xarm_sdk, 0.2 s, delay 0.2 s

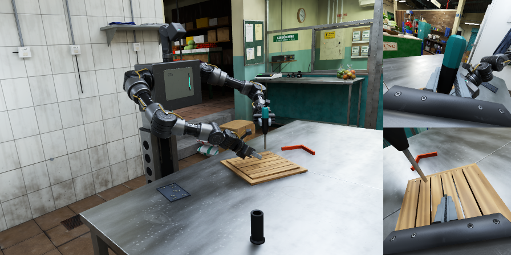R 614 59 69, 35 75 -57, 91 -42 0, 2. L 605 133 221, 58 -82 -1, -82 -58 0, 32. Base. Camera 1369 -1083 588, -71 66 -25, 69 72 -7
right.set_servo_cartesian([614.3, 58.7, 68.6, 179.9, -55.4, 65.1])
right.set_gripper_position(15)
left.set_servo_cartesian([605.1, 133.0, 220.6, 161.7, -89.5, -36.3])
left.set_gripper_position(247)
base.move(0.0, 0.0, 0.0)

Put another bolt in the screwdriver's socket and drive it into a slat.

right.set_servo_cartesian([566.2, 26.7, 80.8, 179.4, -69.4, 65.6])
right.set_gripper_position(26)
left.set_servo_cartesian([559.8, 57.0, 254.1, 169.8, -89.5, -44.9])
left.set_gripper_position(3)
